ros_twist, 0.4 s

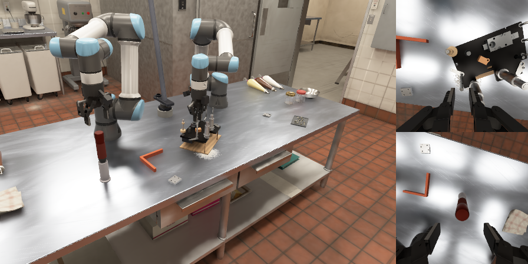R 446 -589 299, -1 0 -100, 26 -97 0, 76. L 480 -110 199, 0 0 -100, -17 99 0, 26. Camera 1461 -911 775, -68 56 -46, 62 79 4

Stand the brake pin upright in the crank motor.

right_twist: {linear: {x: 0.000, y: 0.000, z: 0.000}, angular: {x: 0.00, y: 0.00, z: 0.00}}
right_gripper: {position: 0.076}
left_twist: {linear: {x: 0.000, y: 0.000, z: -0.032}, angular: {x: 0.00, y: 0.00, z: 0.00}}
left_gripper: {position: 0.026}
